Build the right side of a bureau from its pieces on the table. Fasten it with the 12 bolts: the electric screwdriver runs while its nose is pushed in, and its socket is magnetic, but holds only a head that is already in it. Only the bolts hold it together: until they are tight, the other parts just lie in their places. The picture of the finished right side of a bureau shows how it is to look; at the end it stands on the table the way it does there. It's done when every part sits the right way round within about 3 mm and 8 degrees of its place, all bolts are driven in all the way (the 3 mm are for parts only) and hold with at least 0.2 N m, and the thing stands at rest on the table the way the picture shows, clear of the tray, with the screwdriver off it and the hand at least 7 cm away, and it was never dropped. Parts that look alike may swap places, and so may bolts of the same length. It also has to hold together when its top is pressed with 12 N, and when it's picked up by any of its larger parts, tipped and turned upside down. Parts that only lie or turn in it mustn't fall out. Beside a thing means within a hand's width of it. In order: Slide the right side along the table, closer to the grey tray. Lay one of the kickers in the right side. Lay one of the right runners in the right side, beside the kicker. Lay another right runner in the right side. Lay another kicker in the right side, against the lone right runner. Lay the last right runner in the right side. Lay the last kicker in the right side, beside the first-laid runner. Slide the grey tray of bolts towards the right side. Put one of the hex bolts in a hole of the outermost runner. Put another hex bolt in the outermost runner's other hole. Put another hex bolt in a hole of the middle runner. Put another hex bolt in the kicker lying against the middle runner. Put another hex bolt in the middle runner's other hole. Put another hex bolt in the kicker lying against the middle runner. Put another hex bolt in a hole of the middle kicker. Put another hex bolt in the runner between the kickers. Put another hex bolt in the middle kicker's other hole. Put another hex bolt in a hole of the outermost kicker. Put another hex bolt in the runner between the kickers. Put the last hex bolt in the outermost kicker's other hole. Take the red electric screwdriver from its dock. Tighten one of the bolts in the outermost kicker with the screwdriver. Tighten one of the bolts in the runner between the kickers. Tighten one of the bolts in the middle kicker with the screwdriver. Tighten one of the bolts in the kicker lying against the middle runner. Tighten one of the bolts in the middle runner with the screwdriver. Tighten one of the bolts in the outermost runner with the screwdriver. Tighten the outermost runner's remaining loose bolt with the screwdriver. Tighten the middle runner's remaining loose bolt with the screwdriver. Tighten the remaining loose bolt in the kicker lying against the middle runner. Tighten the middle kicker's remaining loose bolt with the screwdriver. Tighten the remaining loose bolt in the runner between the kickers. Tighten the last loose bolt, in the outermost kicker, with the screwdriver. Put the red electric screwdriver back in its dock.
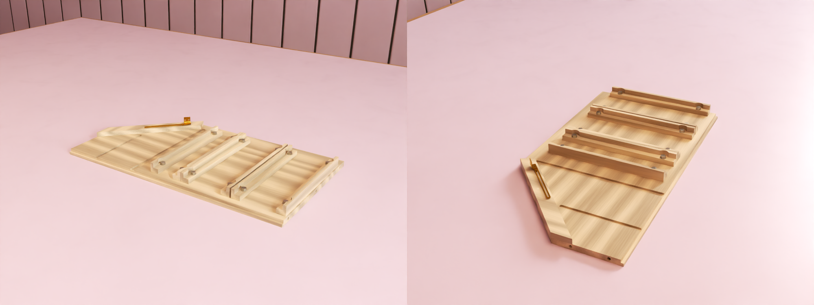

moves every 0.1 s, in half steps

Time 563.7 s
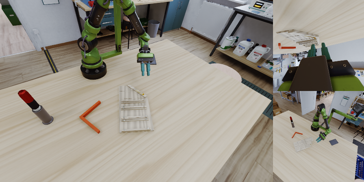C549 R528626395512569429599501517022e478527413

R546502598526456506500
R543502601525456509500
R539502602523454509500
R537506602523454511500
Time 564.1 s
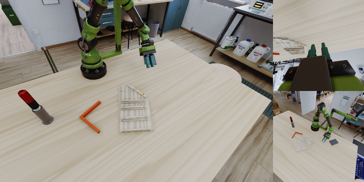C549 R536626417528581449587501549022e475525415

R533508603524454515500
R531508604523454517500
R530510602521452518500
R527512603519452520500
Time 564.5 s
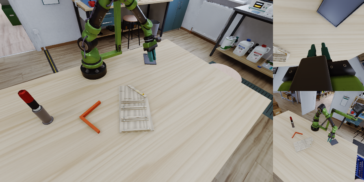C549 R542628437531590470568501573022e480527414

R523514604518452523500
R520516602516450523500
R520520600514450525500
R517526599510450526500
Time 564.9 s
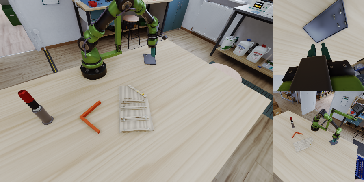C549 R548632462518598493532501595022e492536413

R514530593508450527500e571572522
R515532587506452525500
R514532575503458522500
R507530548501472514500
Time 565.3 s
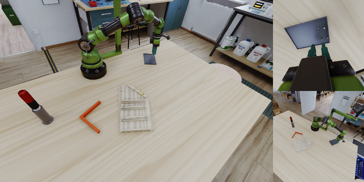C549 R550639479501600500500500600022e505552421

R503526522501488506500
R501514506502496501500
hold
hold
